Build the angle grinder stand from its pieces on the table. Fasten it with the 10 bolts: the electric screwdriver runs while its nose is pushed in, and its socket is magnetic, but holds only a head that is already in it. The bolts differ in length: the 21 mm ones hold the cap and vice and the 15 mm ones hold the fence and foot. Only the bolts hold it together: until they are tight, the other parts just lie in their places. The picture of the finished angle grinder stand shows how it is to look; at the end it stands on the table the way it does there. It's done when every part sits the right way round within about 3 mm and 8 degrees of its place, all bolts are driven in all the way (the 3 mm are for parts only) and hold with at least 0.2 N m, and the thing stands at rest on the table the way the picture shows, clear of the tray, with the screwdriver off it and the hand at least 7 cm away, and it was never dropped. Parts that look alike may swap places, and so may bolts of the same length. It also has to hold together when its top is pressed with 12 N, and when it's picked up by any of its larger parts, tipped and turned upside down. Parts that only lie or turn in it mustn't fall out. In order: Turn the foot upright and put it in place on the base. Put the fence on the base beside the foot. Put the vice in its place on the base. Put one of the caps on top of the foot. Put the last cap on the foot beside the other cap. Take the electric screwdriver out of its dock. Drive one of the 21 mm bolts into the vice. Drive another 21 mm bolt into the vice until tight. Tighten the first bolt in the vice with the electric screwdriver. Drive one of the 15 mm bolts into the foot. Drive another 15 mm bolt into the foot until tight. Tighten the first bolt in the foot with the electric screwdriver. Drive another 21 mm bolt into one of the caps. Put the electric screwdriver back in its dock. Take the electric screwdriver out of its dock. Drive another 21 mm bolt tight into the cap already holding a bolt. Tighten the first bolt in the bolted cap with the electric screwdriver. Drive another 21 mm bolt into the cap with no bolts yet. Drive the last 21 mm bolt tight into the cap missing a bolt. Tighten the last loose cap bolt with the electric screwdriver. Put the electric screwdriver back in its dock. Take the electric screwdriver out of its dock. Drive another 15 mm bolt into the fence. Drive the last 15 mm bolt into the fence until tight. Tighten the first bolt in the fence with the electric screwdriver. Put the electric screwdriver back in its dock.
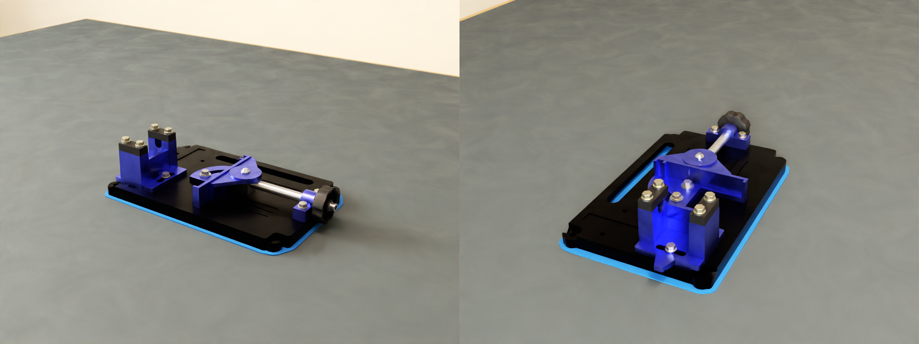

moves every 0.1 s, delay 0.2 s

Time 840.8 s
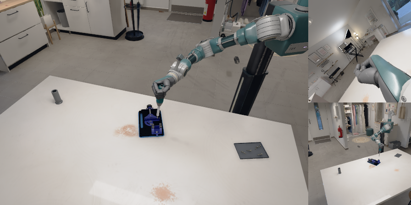C541 R507638412502515401400494497000t535565602i520540565m505537568r491530566l479528565e581641526

R481513508497513498500m501505487e500506490
R485513506497511498500e499504491
R491515505498509498500e498503494
R495515503499507499500e498501496
R499513502
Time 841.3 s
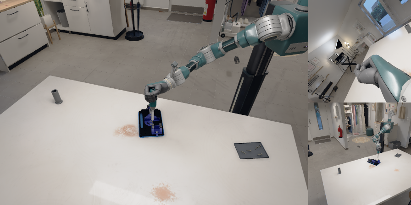C541 R497646416482509402402498517000t535565602i520540565m506537568r491530566l479529565e583645522

R500509501m500505487e497498498
R502505500501500499500
hold
hold
R501499500
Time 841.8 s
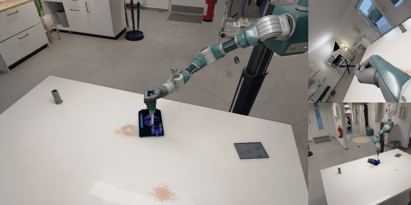C541 R496650417479508402402499521000t535565602i520540565m506537568r491530566l479529565e583646522

hold
R501499500501500499500m499505487
Ri500506492
hold
R502499500501500500500
hold
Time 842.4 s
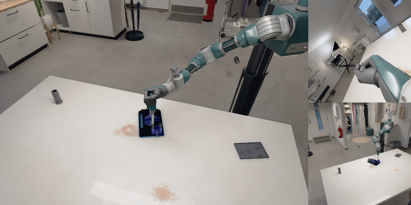C541 R496650417479509403402500521000t535565602i520540565m505537568r491530566l479529565e582645522

hold
hold
hold
Rm500505487
hold
Rl499513482
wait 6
Ri500506493
R502500500
R501501500
R501501500
R501501500
